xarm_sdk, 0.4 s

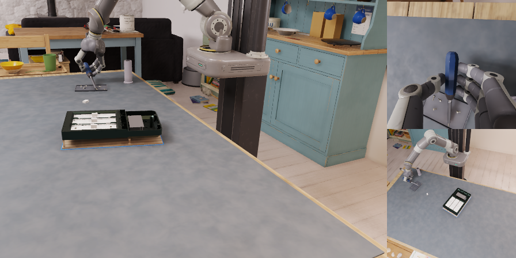R 532 -432 72, 17 -32 -93, -98 -12 -13, 21, tips 0 -24 175, 30 20 178, 0 20 178, -30 20 178. Base. Camera 809 1403 490, -40 -84 -37, -91 41 5
arm.set_servo_cartesian([532.1, -431.8, 71.7, -171.9, -19.8, -85.6])
arm.set_gripper_position(118)
arm.move_thumb(0.0, -24.1, 175.5)
arm.move_index(30.3, 20.1, 177.9)
arm.move_middle(0.0, 20.3, 177.9)
arm.move_ring(-30.3, 20.3, 178.1)
base.move(0.0, 0.0, 0.0)

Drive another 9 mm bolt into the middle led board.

arm.set_servo_cartesian([531.2, -424.9, 72.0, -172.0, -19.8, -85.6])
arm.set_gripper_position(34)
arm.move_thumb(0.0, -5.2, 168.5)
arm.move_index(30.3, 9.3, 174.0)
arm.move_middle(0.0, 11.3, 174.9)
arm.move_ring(-30.3, 10.1, 175.0)
